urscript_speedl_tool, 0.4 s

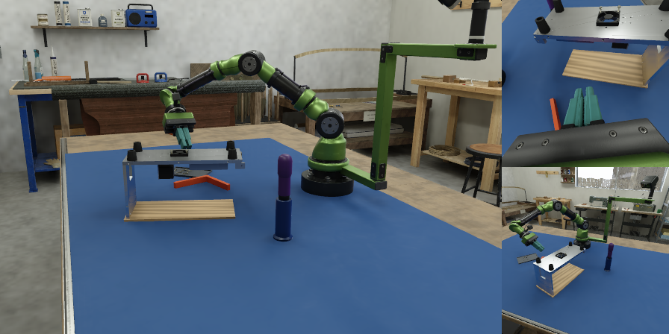R -200 328 1398, 33 61 -72, -90 -3 -44, 6. Camera 473, 0 27 96, 100 -1 0

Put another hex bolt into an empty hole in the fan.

speedl(in_tool([0.171, 0.092, 0.062, -0.06, 0.73, 0.04]), a=5)
rq_move(239)
